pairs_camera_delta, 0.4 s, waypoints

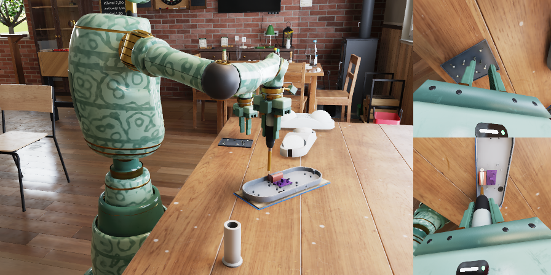R 205 -12 1129, 2 95 32, 72 21 -66, 30. L 173 -29 1575, 5 94 33, 57 25 -78, 30. Base. Camera 542, -2 -95 -32

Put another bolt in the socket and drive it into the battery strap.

R: position x=+0 y=+3 z=+1 grip=-30 | L: position x=+0 y=+5 z=+3 grip=-22 | base forward=+0 left=+0 turn_left=+0.0
